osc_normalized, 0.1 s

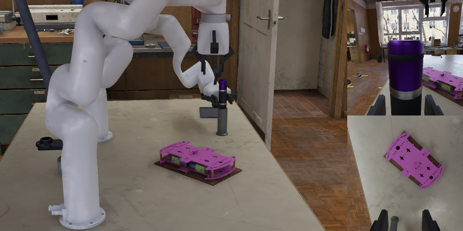R 471 27 342, -1 2 -100, -99 11 1, 45. L 563 325 143, 10 -99 2, -99 -10 -2, 52. Camera 208 -1636 709, 8 95 -30, 100 -8 0

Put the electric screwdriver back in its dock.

[0.000, 0.000, 0.000, 0.000, 0.000, 0.000, -0.02, -0.001, 0.039, -0.003, 0.000, 0.000, 0.000, -0.16]
